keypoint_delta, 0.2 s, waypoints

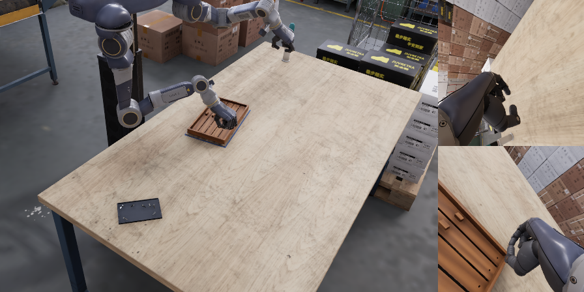R 103 1050 1431, 3 100 -8, 99 -4 -16, 0, tips 18 39 106, 19 52 108, 7 44 66, -10 42 58, -22 41 54. L 349 837 1784, 4 91 42, -94 -11 33, 13, tips 18 -27 106, 17 -67 107, 7 -43 74, -10 -40 66, -21 -39 59. Base. Camera 1115, 4 62 78, 100 -7 0

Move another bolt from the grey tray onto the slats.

R508503550499499500498499498t500502499i501496498m500500500r500500500l500500500 L500500500t500500501i500500500m500500500r500500500l500500500 B500500500
